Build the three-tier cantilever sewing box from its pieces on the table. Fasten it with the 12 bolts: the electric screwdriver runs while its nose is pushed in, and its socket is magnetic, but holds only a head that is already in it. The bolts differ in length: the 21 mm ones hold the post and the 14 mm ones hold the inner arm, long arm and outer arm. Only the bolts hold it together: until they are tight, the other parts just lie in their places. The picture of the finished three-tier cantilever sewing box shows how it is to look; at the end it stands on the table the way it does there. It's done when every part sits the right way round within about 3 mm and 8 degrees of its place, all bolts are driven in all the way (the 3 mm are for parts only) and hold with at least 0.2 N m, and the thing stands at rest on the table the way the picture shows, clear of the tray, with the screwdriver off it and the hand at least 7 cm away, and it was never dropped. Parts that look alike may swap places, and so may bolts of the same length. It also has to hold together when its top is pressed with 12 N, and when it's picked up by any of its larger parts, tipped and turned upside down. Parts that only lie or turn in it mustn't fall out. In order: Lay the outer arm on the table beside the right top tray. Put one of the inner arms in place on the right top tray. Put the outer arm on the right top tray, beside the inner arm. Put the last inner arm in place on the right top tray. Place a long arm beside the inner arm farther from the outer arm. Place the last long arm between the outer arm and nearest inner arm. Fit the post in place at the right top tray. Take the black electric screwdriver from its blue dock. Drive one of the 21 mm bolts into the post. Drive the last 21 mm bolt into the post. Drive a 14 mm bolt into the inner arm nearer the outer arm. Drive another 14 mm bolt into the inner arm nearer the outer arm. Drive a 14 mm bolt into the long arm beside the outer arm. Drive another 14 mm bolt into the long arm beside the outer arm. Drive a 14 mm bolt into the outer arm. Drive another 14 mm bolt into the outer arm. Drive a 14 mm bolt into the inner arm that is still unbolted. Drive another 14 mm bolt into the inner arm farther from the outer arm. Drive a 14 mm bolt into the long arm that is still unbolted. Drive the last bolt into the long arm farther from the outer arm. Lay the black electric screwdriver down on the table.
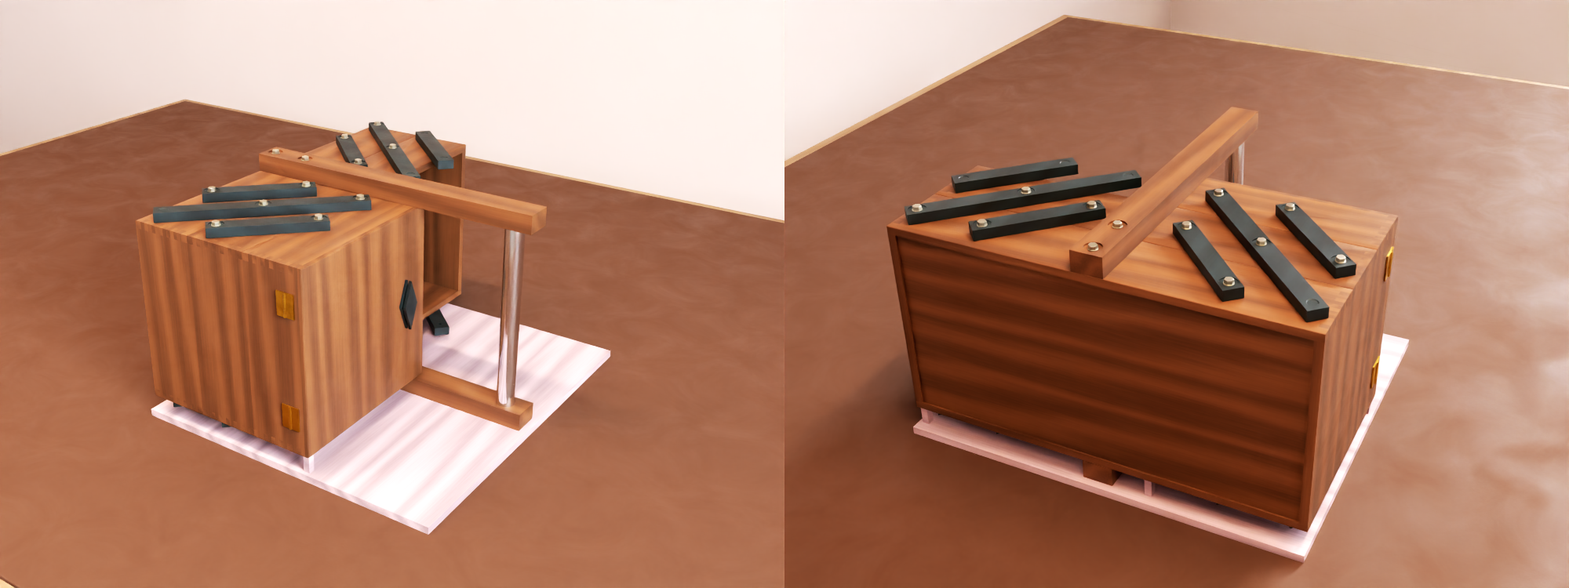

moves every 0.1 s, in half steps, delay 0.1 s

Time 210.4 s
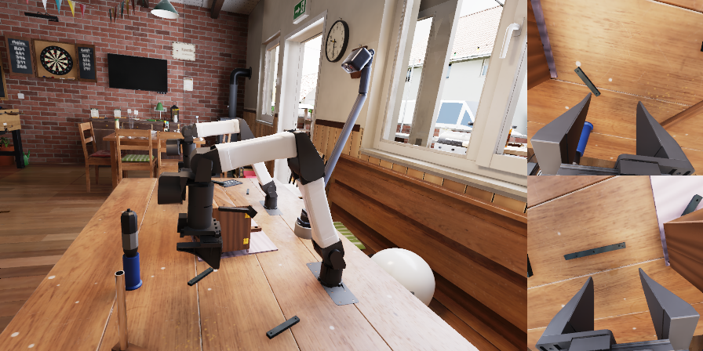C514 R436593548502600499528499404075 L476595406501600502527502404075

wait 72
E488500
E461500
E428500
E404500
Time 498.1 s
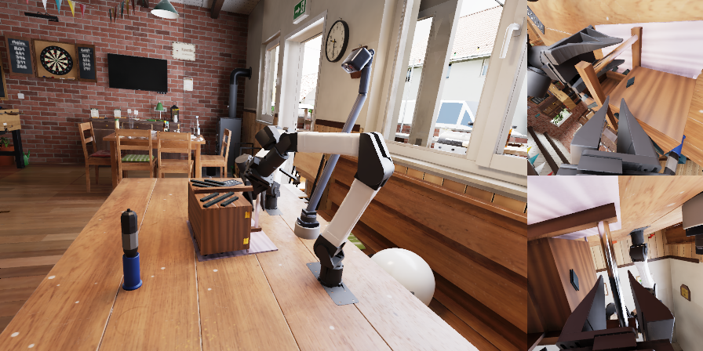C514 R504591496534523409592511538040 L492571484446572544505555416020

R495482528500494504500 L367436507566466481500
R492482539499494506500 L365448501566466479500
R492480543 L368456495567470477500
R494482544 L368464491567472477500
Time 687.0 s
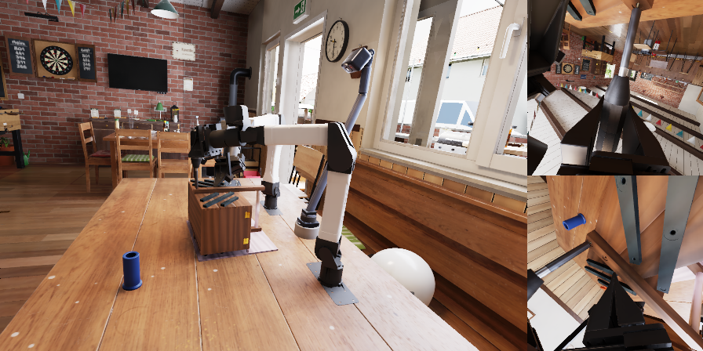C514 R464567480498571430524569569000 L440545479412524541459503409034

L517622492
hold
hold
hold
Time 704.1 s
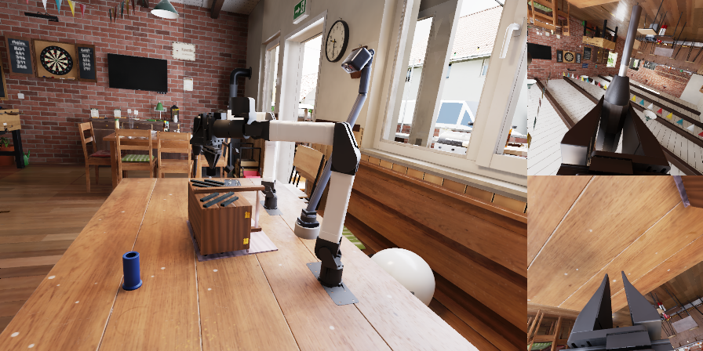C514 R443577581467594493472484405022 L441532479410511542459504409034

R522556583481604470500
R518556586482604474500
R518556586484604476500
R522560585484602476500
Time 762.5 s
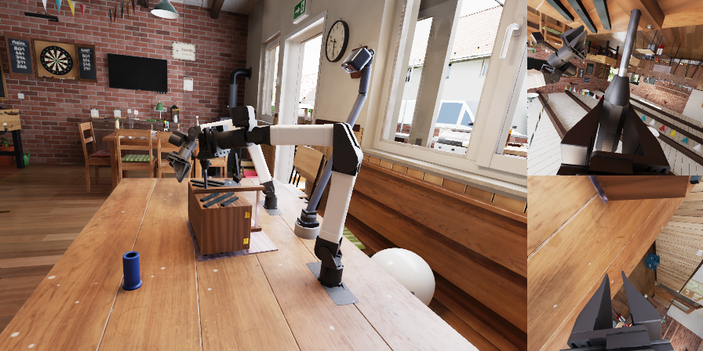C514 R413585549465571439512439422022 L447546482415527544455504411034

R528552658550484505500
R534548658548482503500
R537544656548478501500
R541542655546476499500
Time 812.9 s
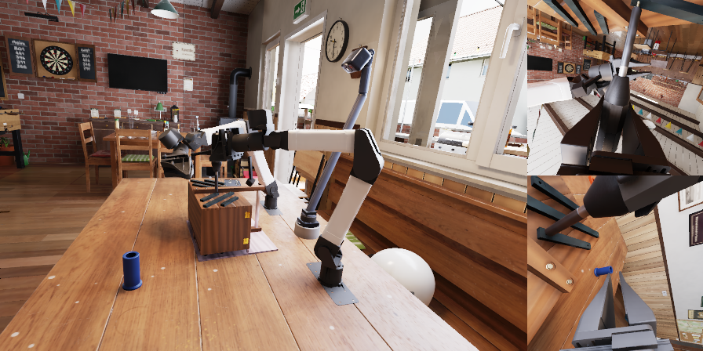C514 R444557470517528406497404471014 L458546476412523541458503409034

L525634486480498456500
L525634486
hold
hold
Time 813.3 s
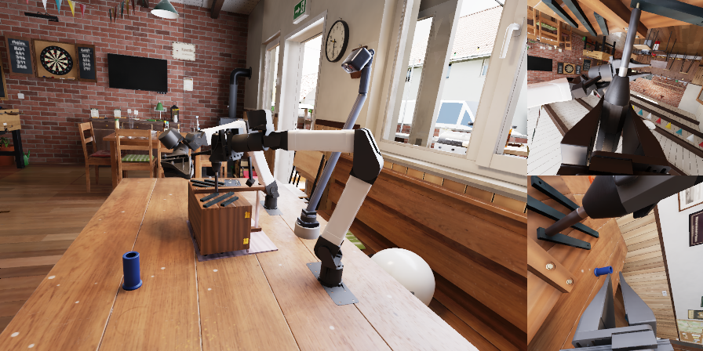C514 R444557470517528406497404471014 L458546476412524541458503409034

hold
hold
hold
hold
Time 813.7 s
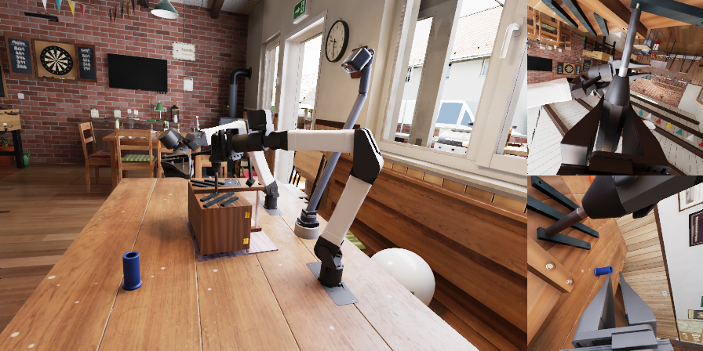C514 R444557470517528406497404471014 L458546476412524541458503409034

L525632486
hold
hold
L525632486
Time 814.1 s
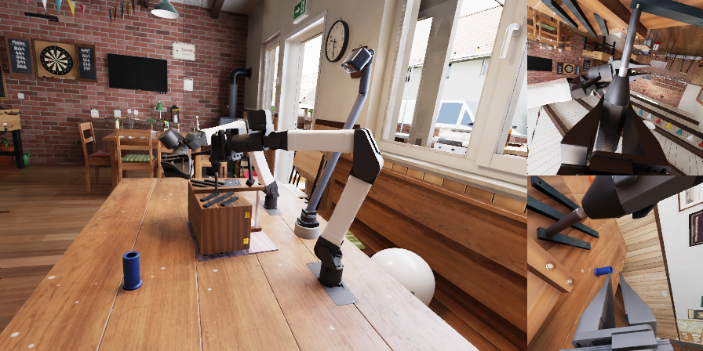C514 R444557470517528406497404471014 L458547476412524541459503409034

hold
L523630486
L523624488
L521616490484500462500
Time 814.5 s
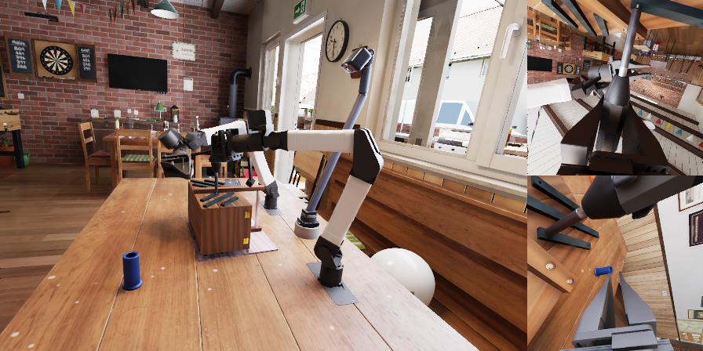C514 R444557470517528406497404471014 L458547476412524541459503409034

L521614490
hold
hold
hold
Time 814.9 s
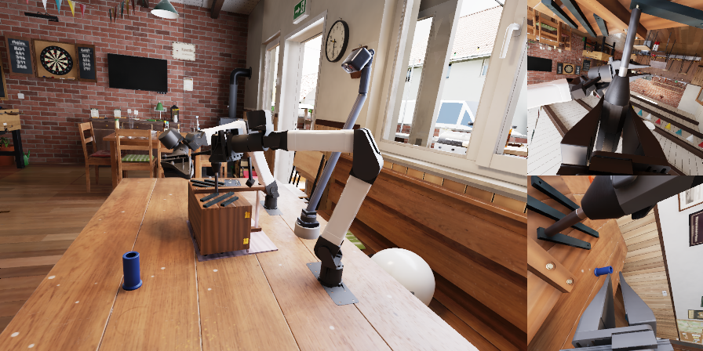C514 R444557470517528406497404471014 L458547476412524541459503409034

hold
hold
hold
hold
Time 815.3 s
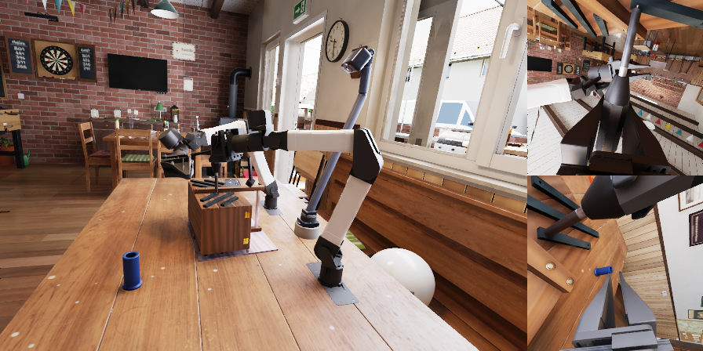C514 R444557470517528406497404471014 L458547476412524541459503409034

hold
hold
hold
hold
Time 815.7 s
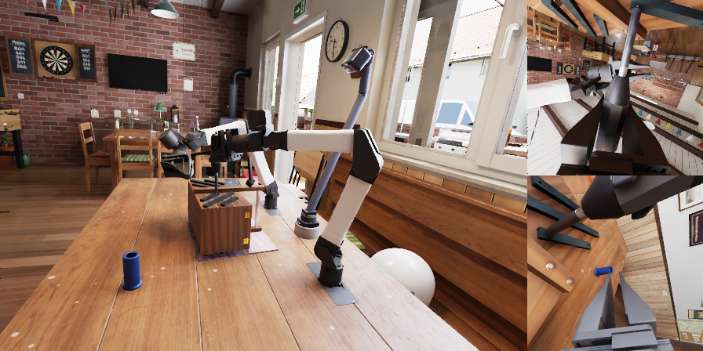C514 R444557470517528406497404471014 L458547476412524541459503409034

hold
hold
hold
hold
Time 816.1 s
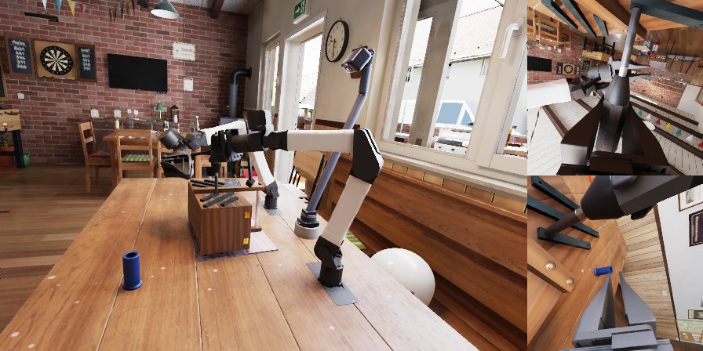C514 R444557470517528406497404471014 L458547476412524541459503409034

R486526501502504502508
R471526509505506511500 L521618490484500462500
R452530521506510519500 L521624490484500460500
R425540545511516529500 L523632488482500458500
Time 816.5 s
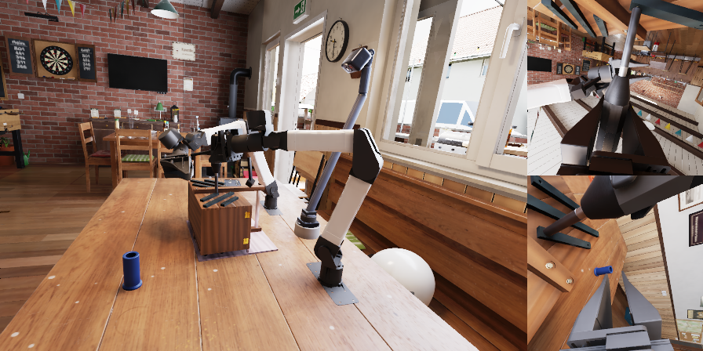C514 R443558470516528405500404471022 L458547476412524541459503409034

R403550569516520538500 L525638486480500456500
R389560589522524542500 L526638484
R385564603526524543500 L526638484
R392570612530522541500
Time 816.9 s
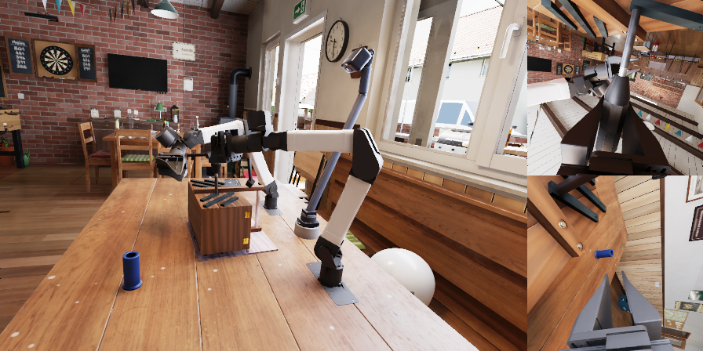C514 R430562480501535406512407466022 L458548476412525540459503409034

R402572619534520538500 L526636484480500456500
R413572626537518532500 L526636484
R422570633539516530500
R436552642539516530500
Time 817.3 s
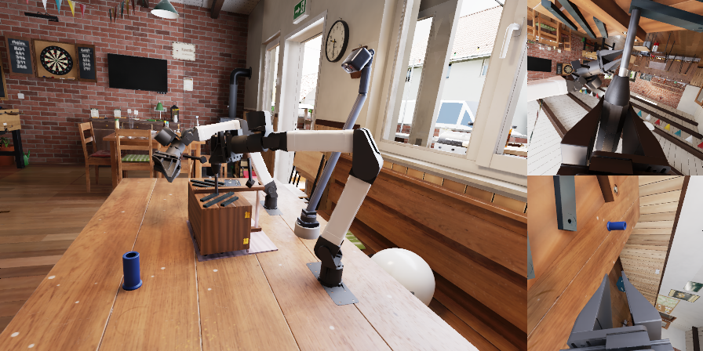C514 R418569497485545412521415452022 L458548476412525540459503409034

R449532652541514532500 L526638484479500454500
R460528657541512530500
R470526660544510526500
R480524663544508524500
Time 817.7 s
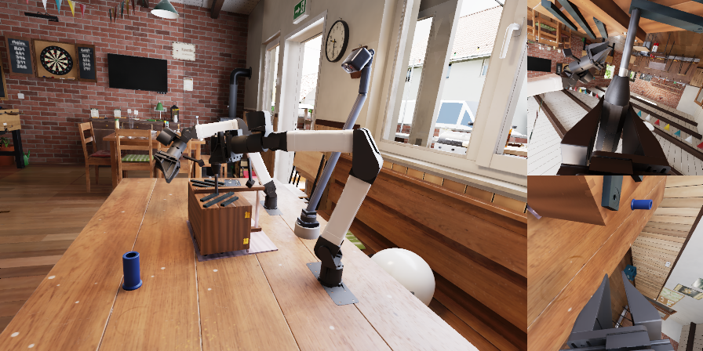C514 R410576517473557422525426438022 L457548476412525540459504409034

R488522664546506521500 L526638484
R496534662547502513500
R504550663546500505500
R512552664546498501500
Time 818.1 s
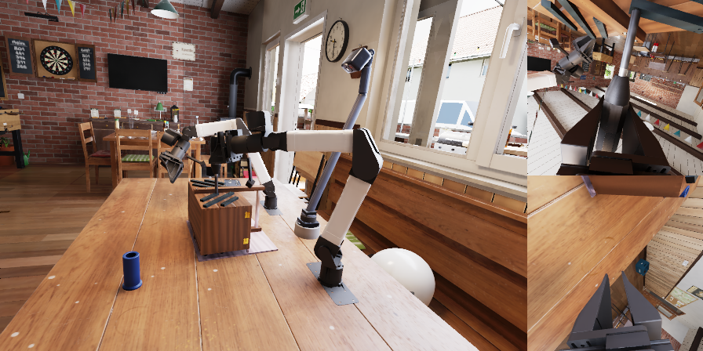C514 R408583539467568435525440424022 L457548476412525540459504409034

R522554665545496496500 L526640484
R530554666545494494500
R534552664543492492500
R538550665541490490500 L528640485479502454500
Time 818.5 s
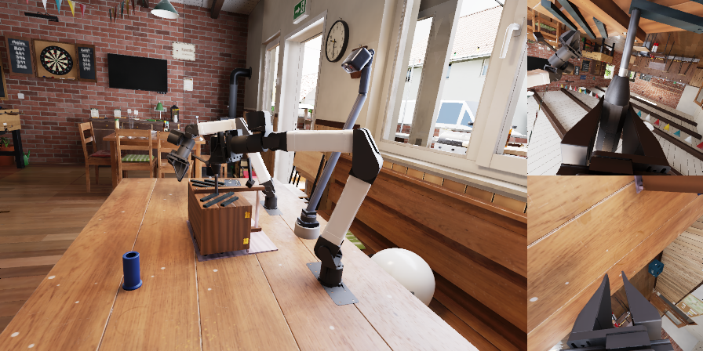C514 R410588561466578448523454414022 L457548476412525540459504409034

R540548663541490488500
R546546661539488488500
R552544660538486486500 L525636486478502456500
R555542658536484485500 L517604492485502466500
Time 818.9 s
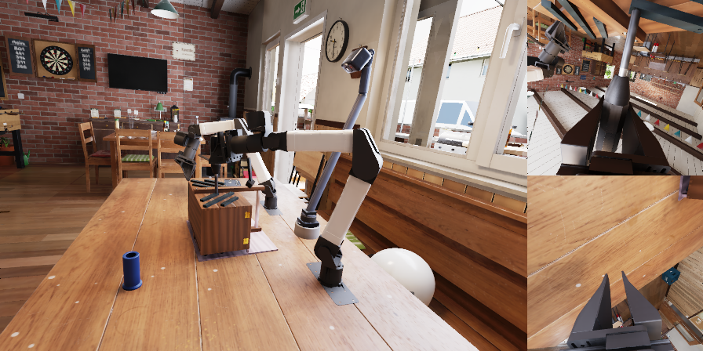C514 R415593583470587461523467408022 L457548476412525540459504409034

R555540656536482485500 L506564499492502479500
R555538656534482485500 L498520504499502494500
R557538652534482485500 L493482507505502507500
R559534653532482485500 L491474507507502509500
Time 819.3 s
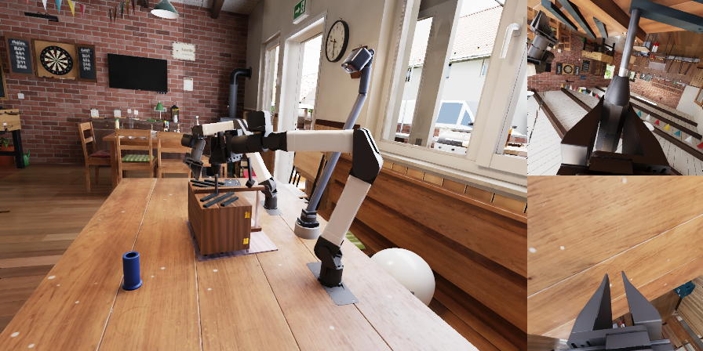C514 R422598603475593473525479405022 L458547476412524541459505409034

R561532653530480485500 L491476509
R567528655530480485500 L489478509505502509500
R571524656528480485500
R575522654528482485500
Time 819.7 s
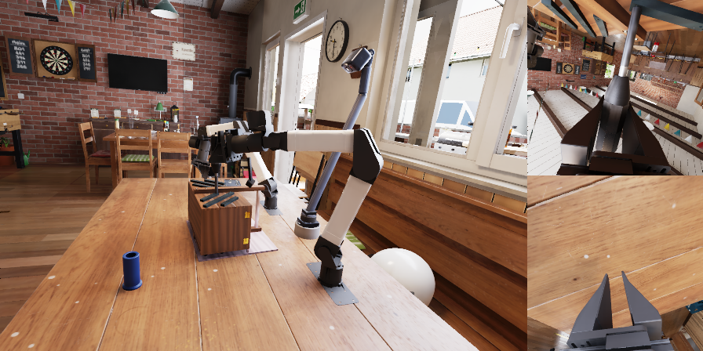C514 R430601624481597484528490405022 L458547476412523541459505409034

R575520652528482485500
R573522654528482485500
R569524658529484487500
R573526656527484487500
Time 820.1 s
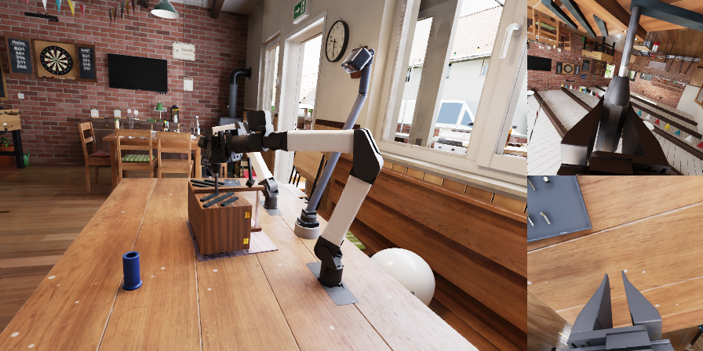C514 R440603644486599495531500405022 L458547476412523541459505409034

R579530651526486484500
R577542630521490486500
R570554603516492485500
R549560571509494489500
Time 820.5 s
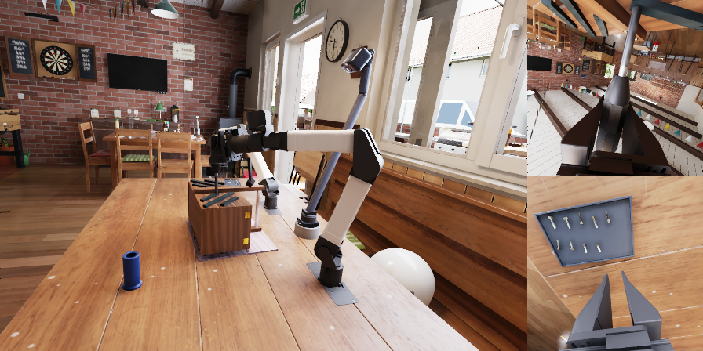C514 R452607662492600503533506406022 L458547476412523541459505409034

R528564541
R516564518501496492500
R510560503
R508550501
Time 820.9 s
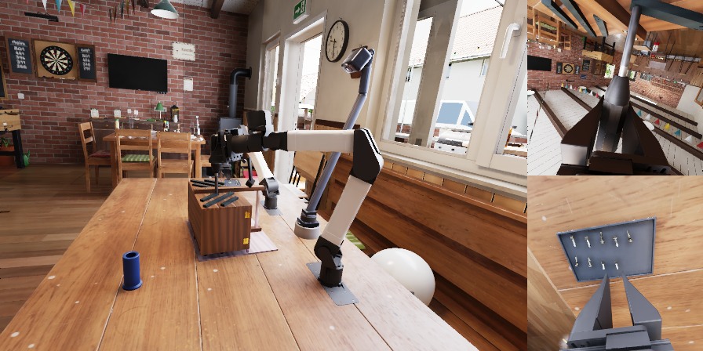C514 R455612666494600505534507406022 L458547476412523541459505409034

R506538503498498496500
hold
hold
hold
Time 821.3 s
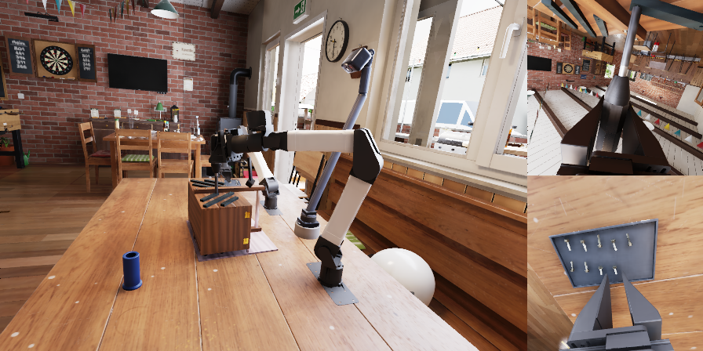C514 R456614666494600505534507406022 L458546476412523541459505409034

hold
L491436507512500521500
L496356504524500543500
L500308500530500557500
L502286498532500563500
L504274498533500568500
L506266499535500570500
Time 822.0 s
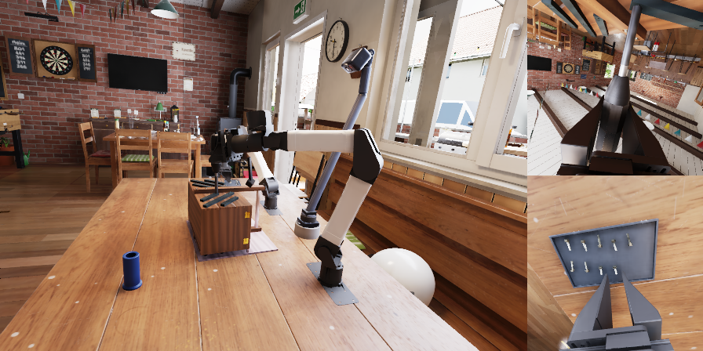C514 R456614666494600505534507406022 L458546476411522541459506409034

L506264499535500572500
L506264499
hold
hold
L506308499528500557500
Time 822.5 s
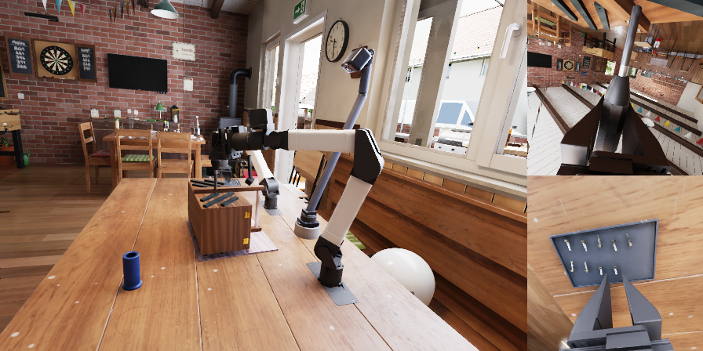C514 R456614666494600505534507406022 L457538476410513541459506409034

L506388499515500534500
L504442500506500519500
L502458500
hold
